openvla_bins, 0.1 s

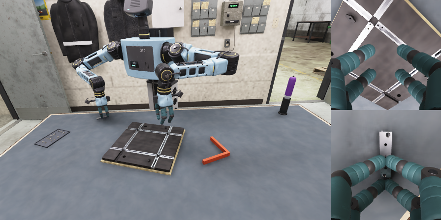R -391 34 1121, 5 89 46, -38 -41 83, 0, tips 19 -7 129, 19 7 129, -19 4 130, -19 -6 130. L -7 40 814, -1 87 50, 39 47 -80, 26, tips 19 21 131, 19 -21 131, -19 -21 131, -19 21 131. Base. Camera 548, -5 -89 -46

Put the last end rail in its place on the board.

128 124 126 128 128 128 0 128 128 128 128 128 128 128 128 128 128 128 128 120 128 130 135 117 134 60 128 128 128 128 128 128 128 128 128 128 128 128 128 128 128
